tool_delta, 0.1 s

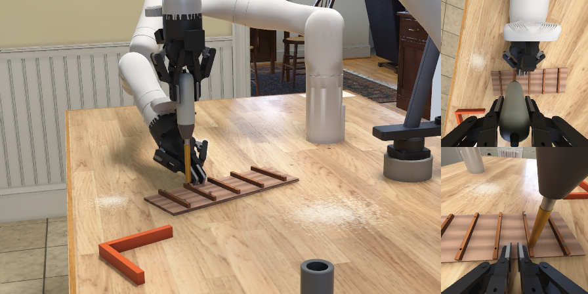R -66 420 1312, 45 57 -69, -84 0 -55, 10. L -76 239 1278, 0 100 0, 84 0 55, 36. Camera 450, -1 27 96, 100 3 0

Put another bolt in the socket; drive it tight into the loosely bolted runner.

R495499503500499500501 L499500499500500500490
